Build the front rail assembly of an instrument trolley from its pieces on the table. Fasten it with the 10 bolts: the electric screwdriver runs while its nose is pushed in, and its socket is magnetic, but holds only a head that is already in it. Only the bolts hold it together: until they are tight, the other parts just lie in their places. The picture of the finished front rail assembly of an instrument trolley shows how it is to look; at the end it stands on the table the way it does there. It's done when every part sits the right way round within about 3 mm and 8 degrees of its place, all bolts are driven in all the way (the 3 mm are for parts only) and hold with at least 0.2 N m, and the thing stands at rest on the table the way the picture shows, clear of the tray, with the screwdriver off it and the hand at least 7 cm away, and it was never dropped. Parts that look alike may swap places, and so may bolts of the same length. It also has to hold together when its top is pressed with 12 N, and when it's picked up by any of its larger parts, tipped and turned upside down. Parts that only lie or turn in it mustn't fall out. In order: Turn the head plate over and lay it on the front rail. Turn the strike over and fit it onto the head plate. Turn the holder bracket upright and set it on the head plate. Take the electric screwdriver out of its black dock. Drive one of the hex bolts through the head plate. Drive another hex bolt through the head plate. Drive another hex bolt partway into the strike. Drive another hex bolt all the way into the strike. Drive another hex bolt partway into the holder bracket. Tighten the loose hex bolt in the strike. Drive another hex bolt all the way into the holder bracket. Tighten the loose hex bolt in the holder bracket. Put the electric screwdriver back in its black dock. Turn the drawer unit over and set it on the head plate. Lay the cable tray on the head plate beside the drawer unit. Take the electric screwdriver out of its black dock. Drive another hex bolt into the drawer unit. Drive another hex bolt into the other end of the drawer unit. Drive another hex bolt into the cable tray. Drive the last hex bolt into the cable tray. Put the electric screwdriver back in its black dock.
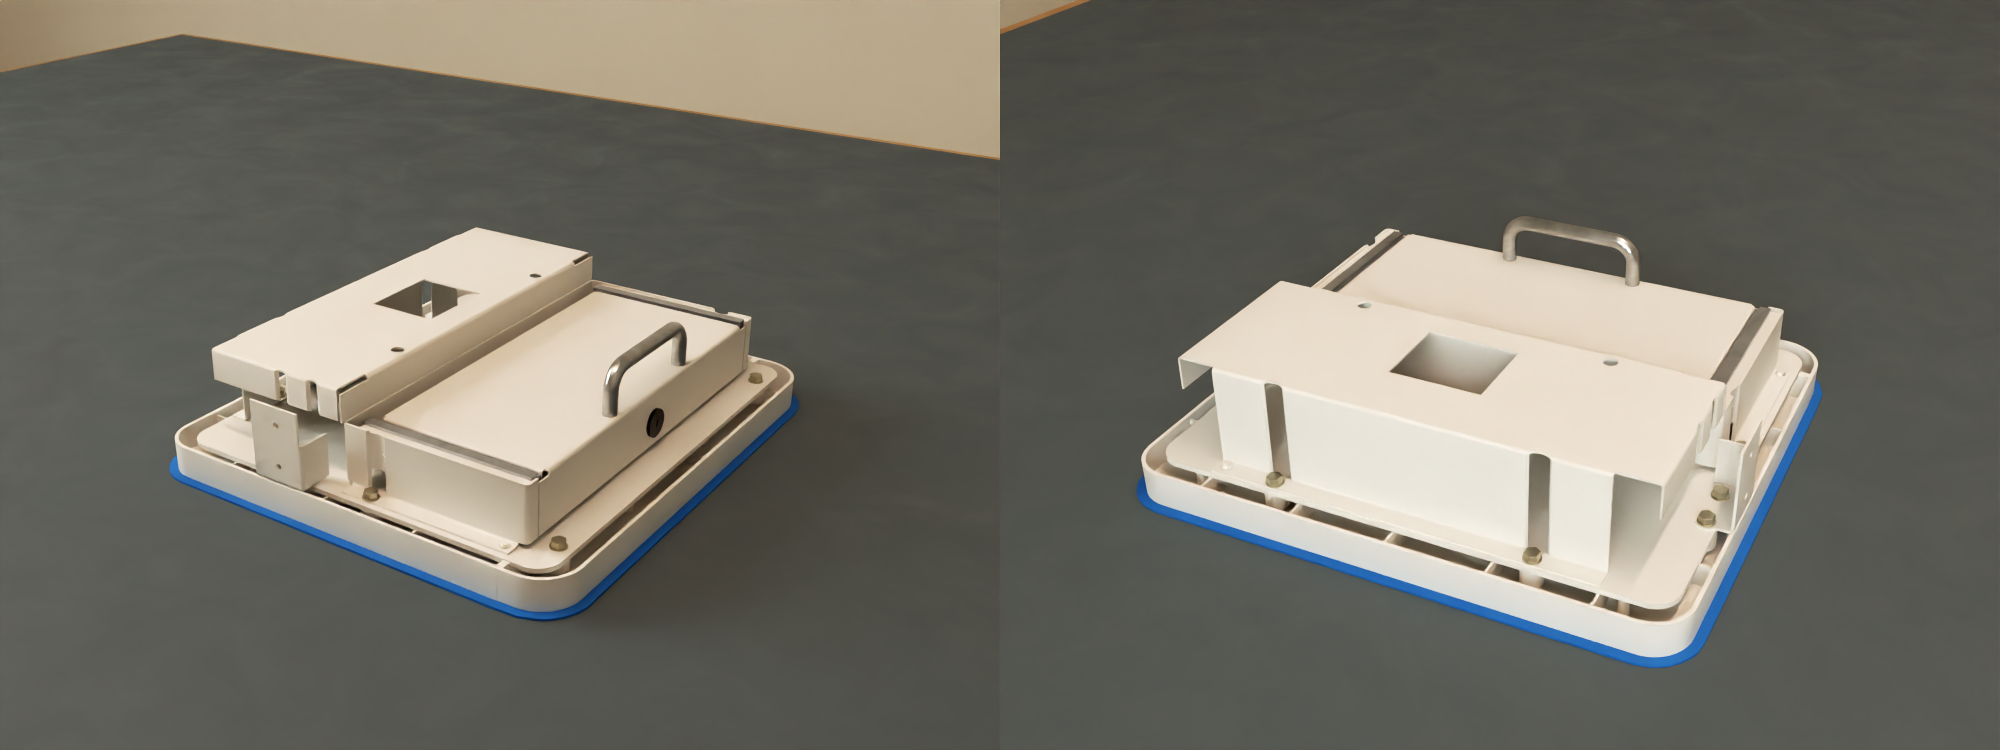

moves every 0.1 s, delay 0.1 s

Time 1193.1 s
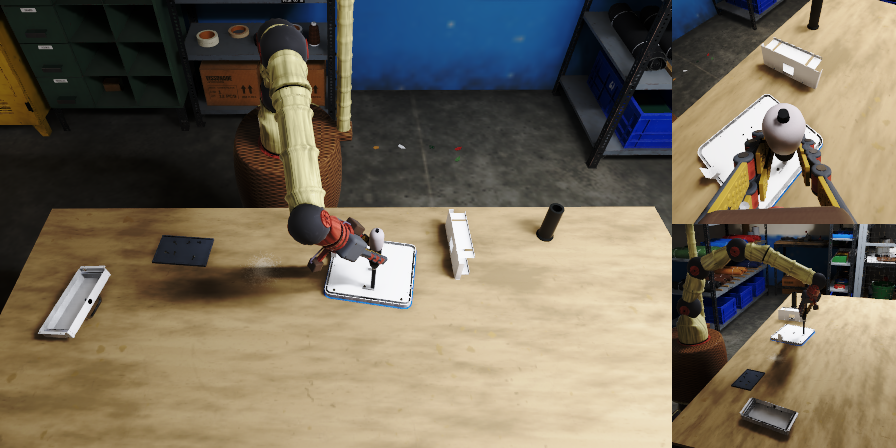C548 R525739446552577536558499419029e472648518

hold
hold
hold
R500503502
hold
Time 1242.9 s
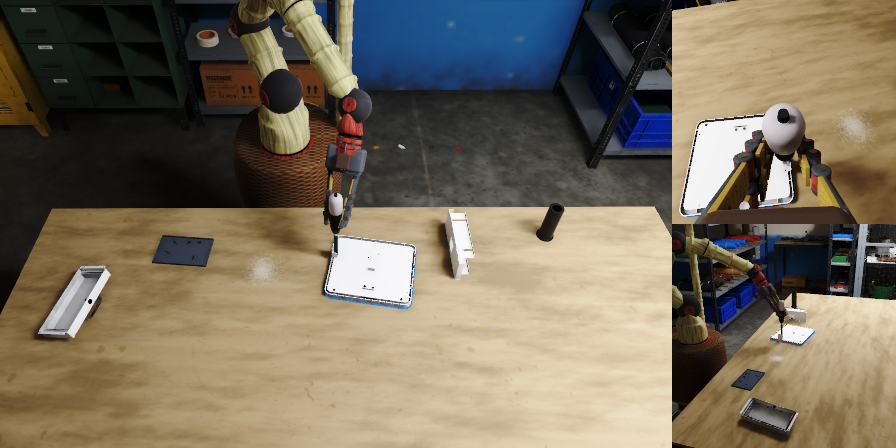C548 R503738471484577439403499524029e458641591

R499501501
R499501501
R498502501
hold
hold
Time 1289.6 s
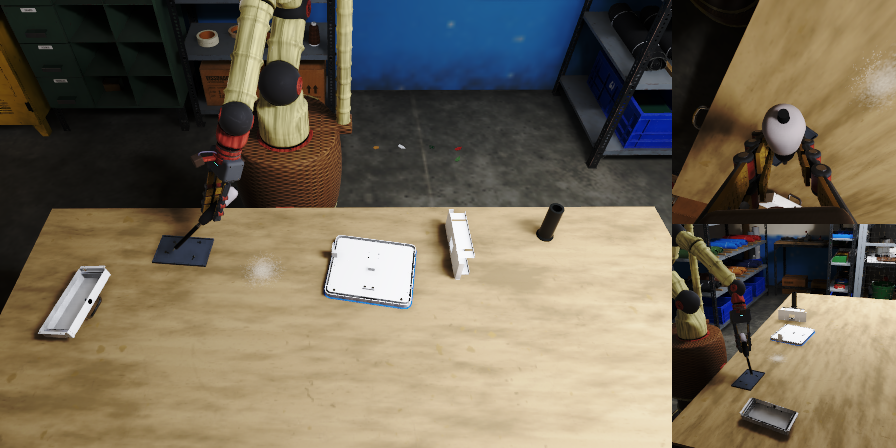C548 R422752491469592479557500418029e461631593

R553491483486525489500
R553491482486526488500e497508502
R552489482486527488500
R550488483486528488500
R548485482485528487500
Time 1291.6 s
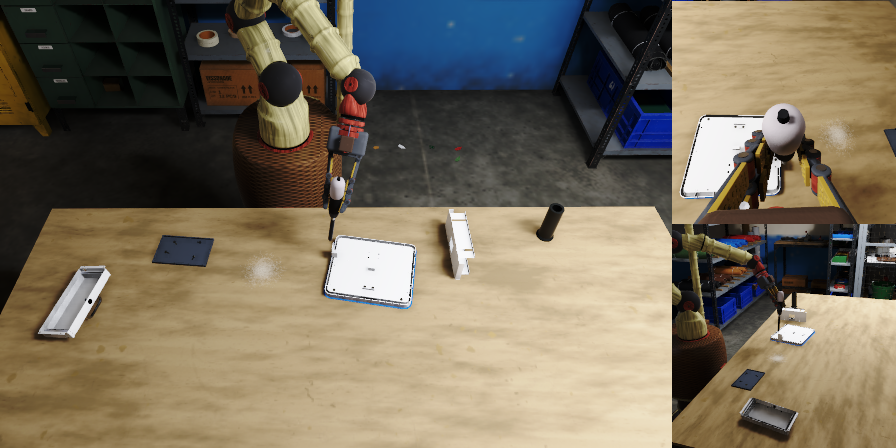C548 R503726474482578440402492519029e456639594

R503519504498505495500e504498494
R499513501
R498505501
hold
hold
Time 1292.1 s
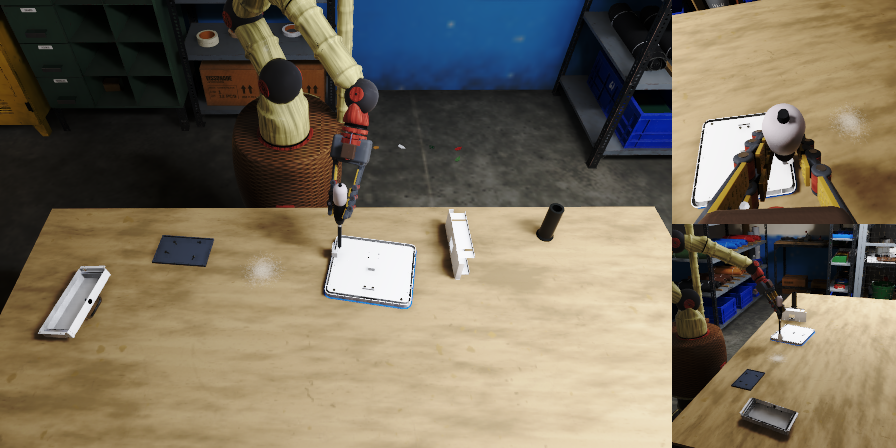C548 R505733475483577439404499527029e457639593

hold
R499498501
hold
hold
hold
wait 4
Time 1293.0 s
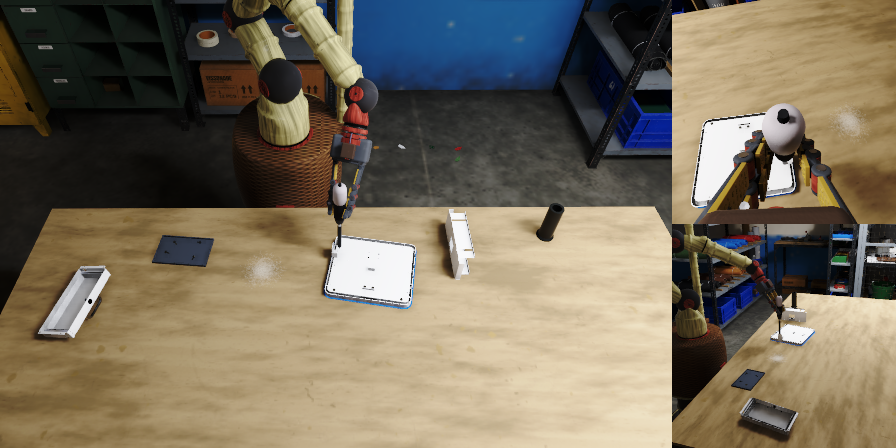C548 R505733475482577439404499527029e457639593

hold
hold
hold
hold
hold
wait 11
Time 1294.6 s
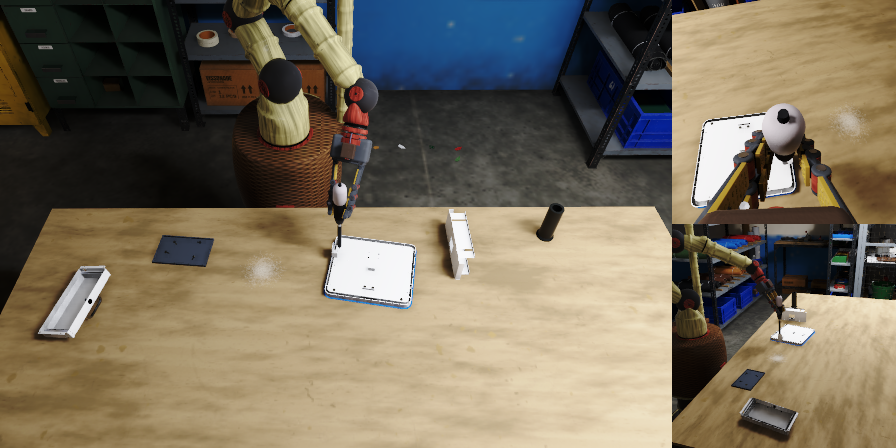C548 R505733475482577439404499527029e457639593

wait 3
R499498501
R497501502
R495503503
R494502503
R495500502
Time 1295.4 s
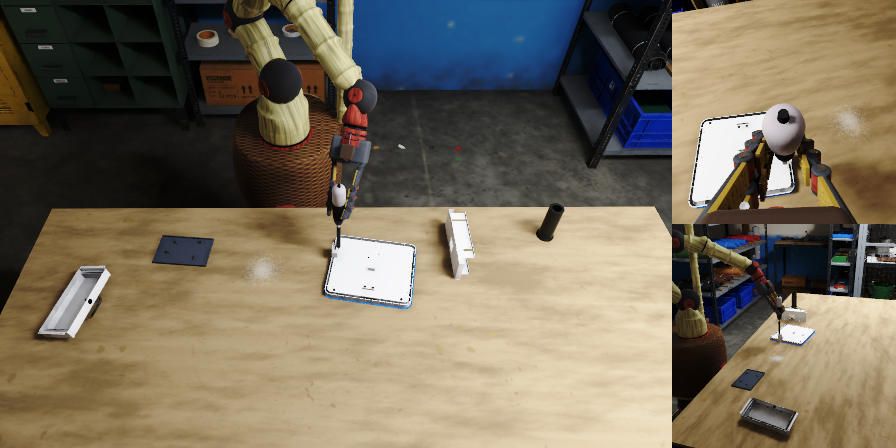C548 R504734475482577439404499527029e456639593

R496500502
R496501502
hold
hold
hold
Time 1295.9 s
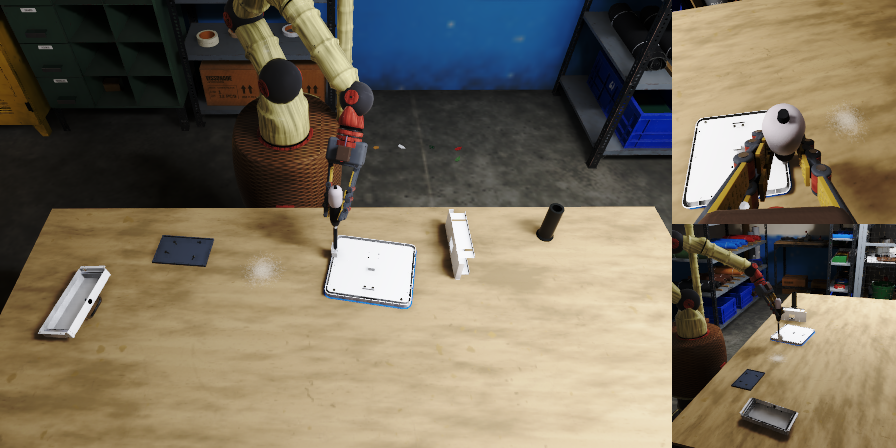C548 R502736476483577439404499526029e456640594

hold
hold
hold
hold
hold
hold
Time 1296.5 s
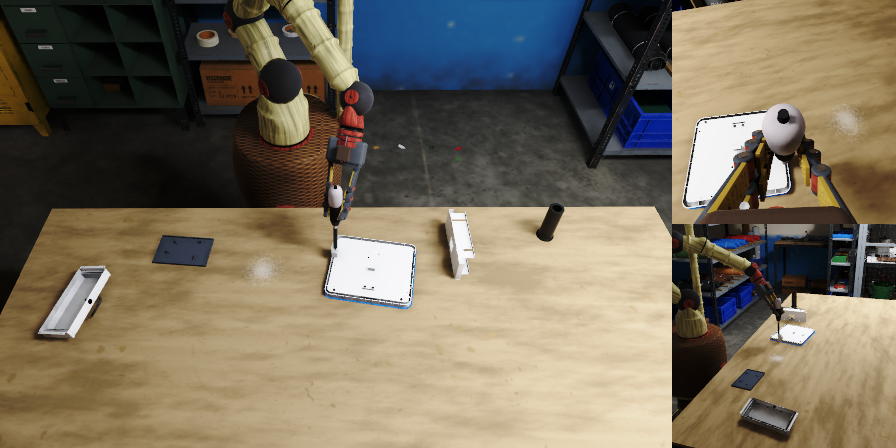C548 R502736476482577439404499527029e456639594

hold
hold
R500498501
R502499501
R502499500
R501500500
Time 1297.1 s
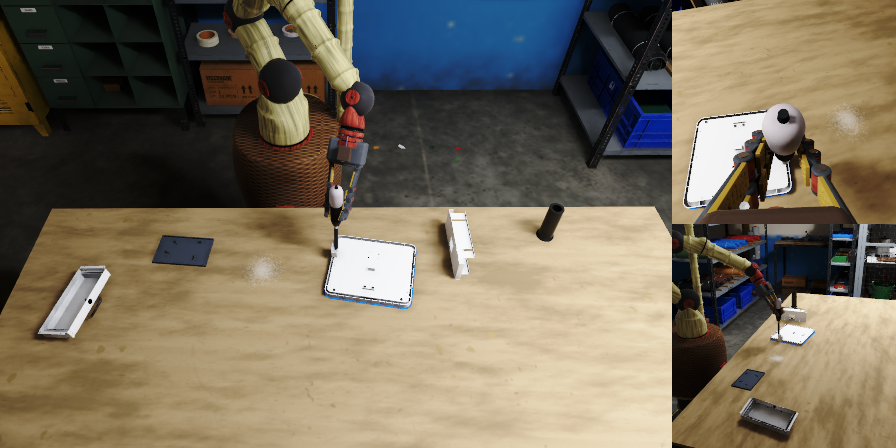C548 R503736476482577439404499527029e456640594

R500500501
R499500501
R499498501
hold
hold
hold
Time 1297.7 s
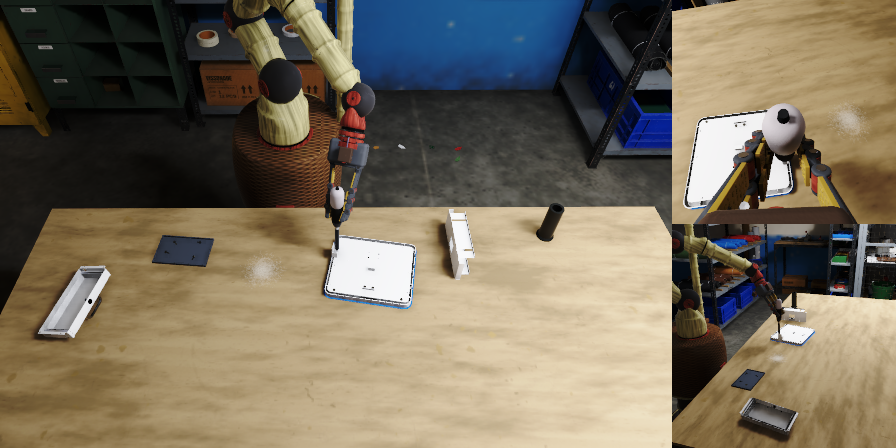C548 R504736475482577439404499527029e457640593

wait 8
R499497501
R499496501e502495498
hold
R499496501
hold
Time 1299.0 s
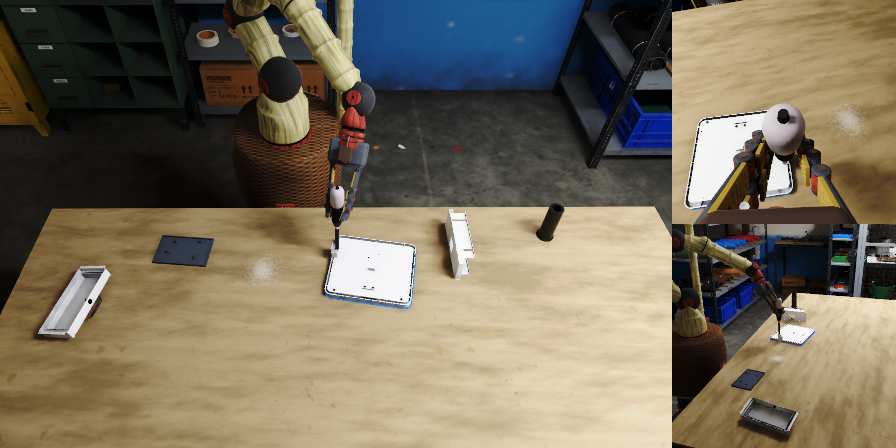C548 R504736475483577439404499527029e457638593

hold
hold
hold
hold
hold
hold
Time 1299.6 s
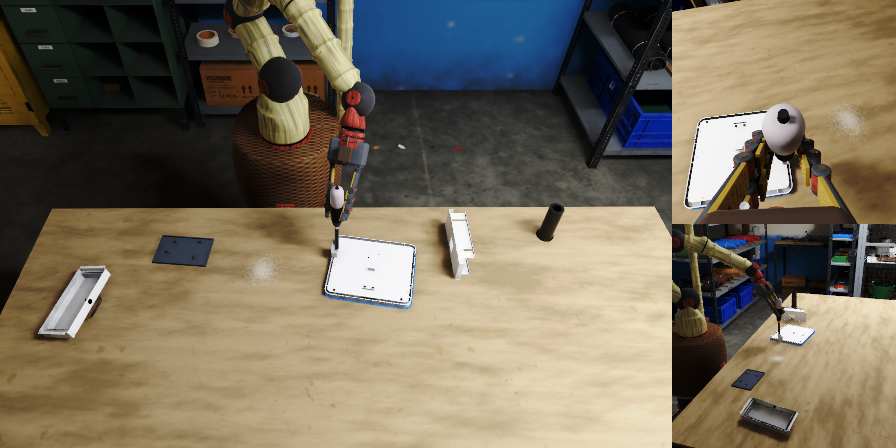C548 R503736475482577439404499527029e457638593

hold
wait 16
R500499501
R500500501e503496496
R500501501
R500500500e504493495
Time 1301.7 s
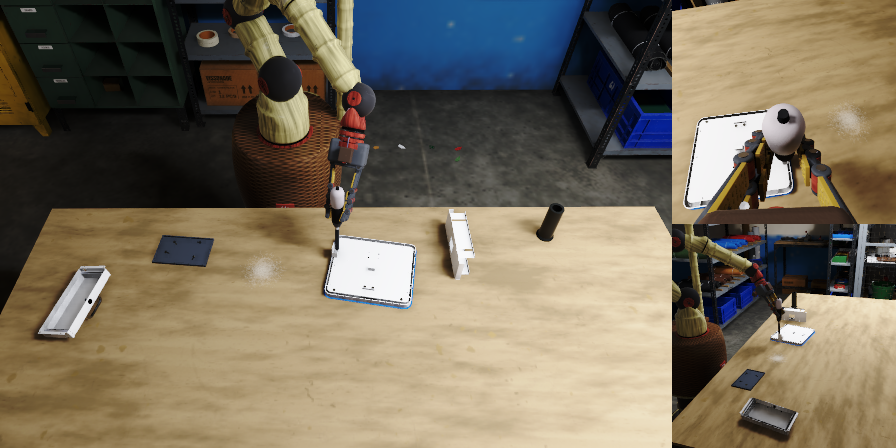C548 R504736475482577439404499527029e457638592

R499502501
R499500501
R499502502
R499498501
R499498501
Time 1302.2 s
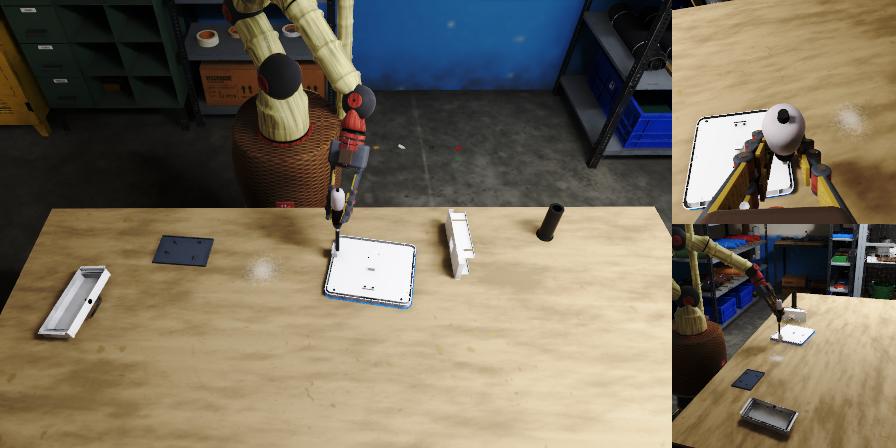C548 R504738475482577439404499527029e458636591

hold
hold
hold
hold
hold
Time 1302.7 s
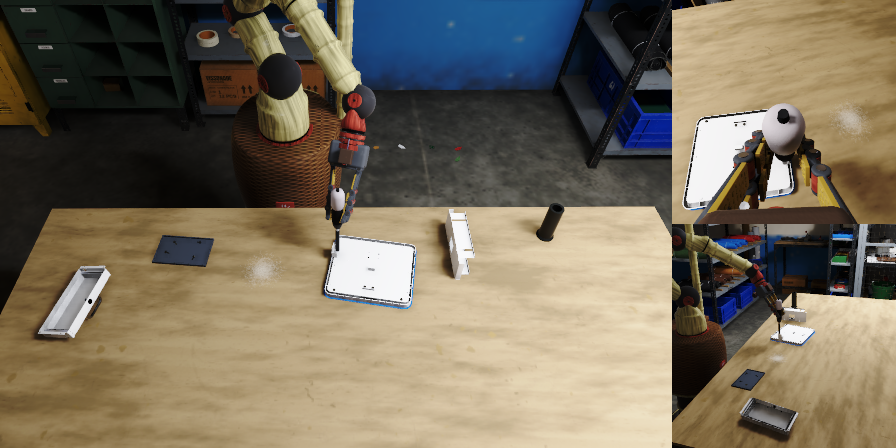C548 R504738475483577439404499527029e458636591

hold
hold
hold
hold
hold
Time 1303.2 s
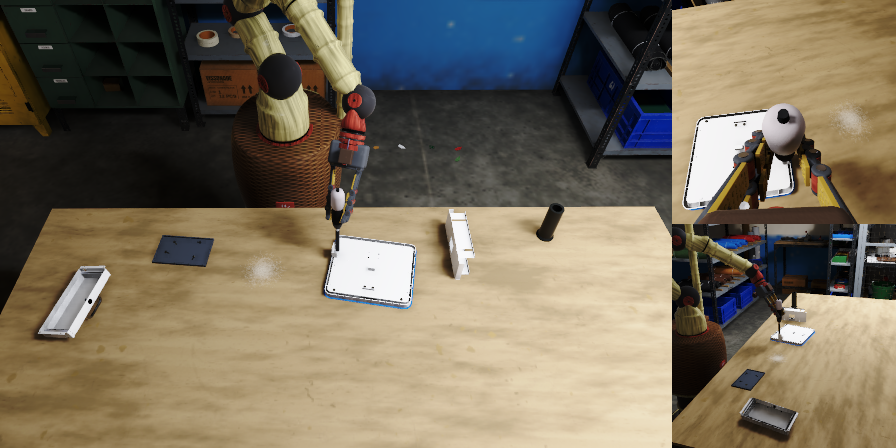C548 R504738475483577439404499526029e458636591

hold
hold
R497498503
R496498503
R497499503
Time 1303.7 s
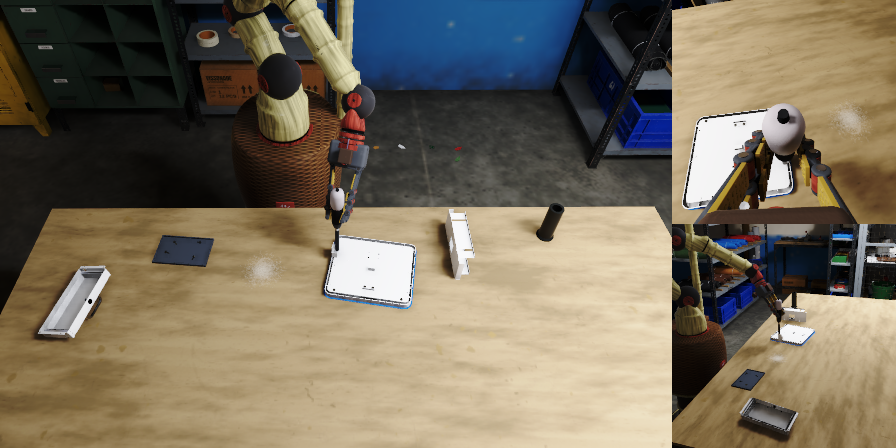C548 R503738476483577439404499526029e458636591

hold
R500499500
R501498499
R500499499
hold
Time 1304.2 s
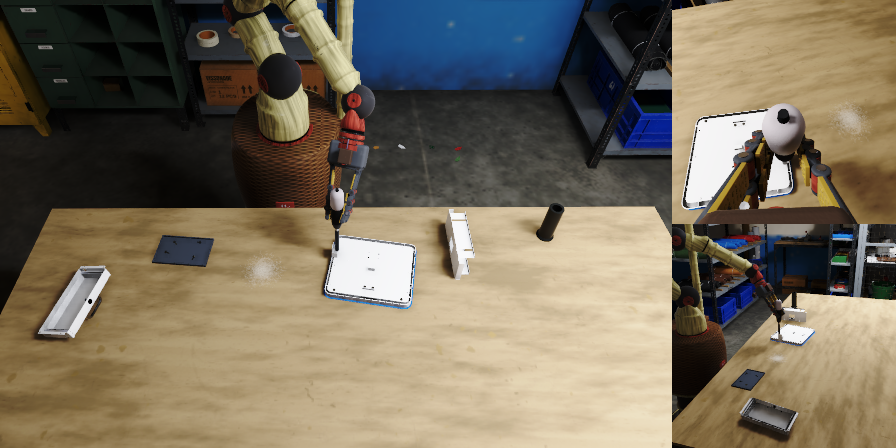C548 R504738475482577439404499527029e458636591

R499498502
R499498505
hold
hold
hold
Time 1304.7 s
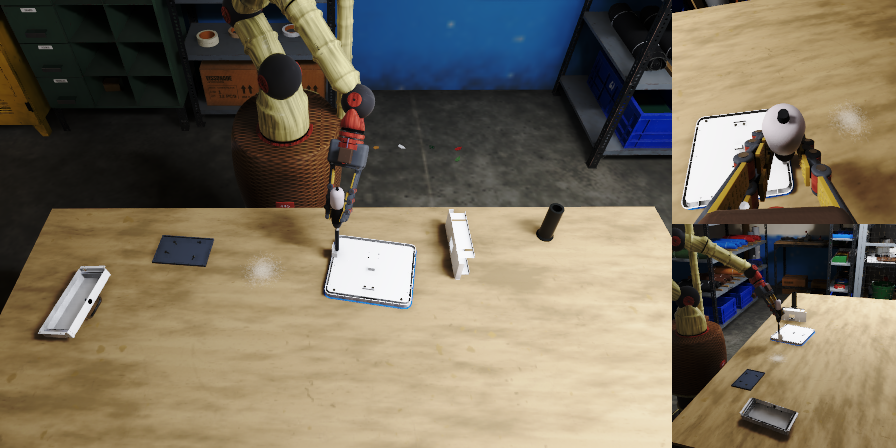C548 R504738476483576438404499526029e457637592

R500499501
Re505488493
hold
hold
hold
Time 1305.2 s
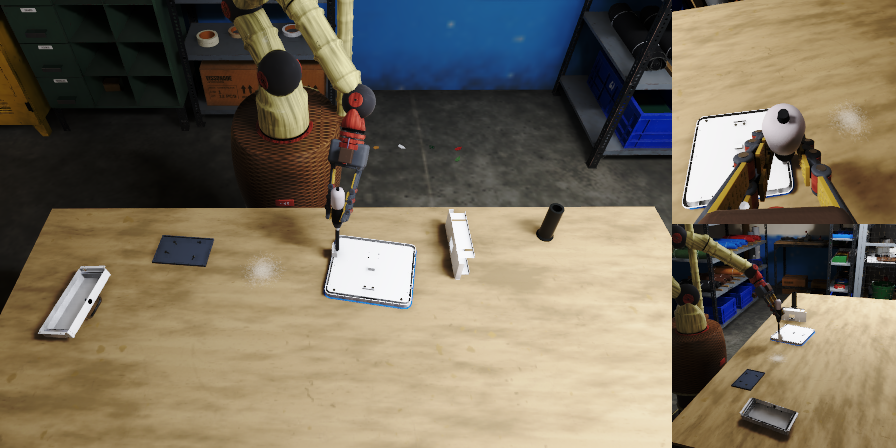C548 R504738476482577438404499527029e458634591

hold
hold
hold
hold
R499498499
R498498497
